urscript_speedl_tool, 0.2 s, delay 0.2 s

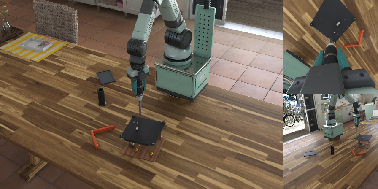R -50 965 1404, 0 100 0, -88 0 -47, 37. Camera 1263, -2 58 82, 100 4 0

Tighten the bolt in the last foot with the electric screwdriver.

speedl(in_tool([-0.032, 0.019, 0.025, 0.00, 0.00, 0.00]), a=5)
rq_move(183)
